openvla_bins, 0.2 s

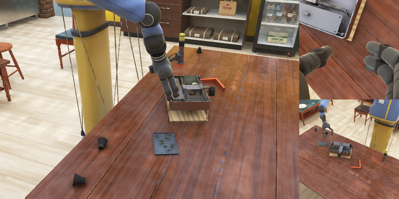R 78 -45 1235, 24 64 73, 32 66 -69, 61, tips 0 -42 177, 15 41 178, -15 42 178. Base. Camera 757, 1 -87 -48

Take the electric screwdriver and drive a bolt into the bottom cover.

133 111 159 138 126 116 101 128 128 128 128 127 128 128 127 128 128 128 128
